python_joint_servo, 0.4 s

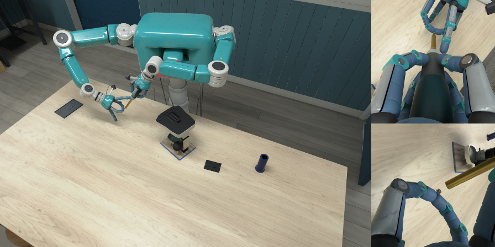R joints 58 86 -91 114 -24 37 153, 346 -257 121, 0 82 -57, 98 12 17, 0, tips 0 -4 110, 91 0 113, 0 5 111, -91 0 113. L joints 89 15 -69 96 -98 61 -10, 346 -171 248, 1 -56 -83, -34 -78 52, 22, tips 0 17 123, 17 0 123, 0 -19 122, -19 0 122. Torso joints 443. Base. Camera 1287 197 1079, -67 -8 -74, -10 99 -1
right.servo_j([1.014, 1.507, -1.581, 1.990, -0.422, 0.646, 2.665])
right.gripper.move(0.000)
right.move_thumb(0.000, -0.004, 0.110)
right.move_index(0.091, 0.000, 0.113)
right.move_middle(0.000, 0.005, 0.111)
right.move_ring(-0.091, 0.000, 0.113)
left.servo_j([1.557, 0.258, -1.199, 1.682, -1.710, 1.064, -0.181])
left.gripper.move(0.022)
left.move_thumb(0.000, 0.017, 0.123)
left.move_index(0.017, 0.000, 0.123)
left.move_middle(0.000, -0.019, 0.122)
left.move_ring(-0.019, 0.000, 0.122)
torso.move(0.443)
base.move(0.000, 0.000, 0.000)

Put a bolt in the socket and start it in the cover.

right.servo_j([1.014, 1.508, -1.581, 1.991, -0.422, 0.645, 2.665])
right.gripper.move(0.007)
right.move_thumb(0.000, -0.011, 0.111)
right.move_index(0.095, 0.000, 0.110)
right.move_middle(0.000, 0.012, 0.112)
right.move_ring(-0.094, 0.000, 0.110)
left.servo_j([1.558, 0.260, -1.198, 1.684, -1.709, 1.066, -0.180])
left.gripper.move(0.008)
left.move_thumb(0.002, -0.007, 0.109)
left.move_index(-0.017, 0.001, 0.098)
left.move_middle(0.007, 0.012, 0.101)
left.move_ring(0.009, 0.001, 0.104)
